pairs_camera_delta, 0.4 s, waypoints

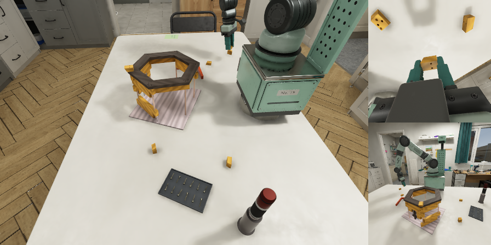R 265 -444 1106, 18 75 63, 59 -60 54, 31. Camera 584, -1 -70 -72

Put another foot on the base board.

position x=-97 y=+7 z=-82 rotation rx=+2.0 ry=+17.2 rz=+18.3 grip=-9
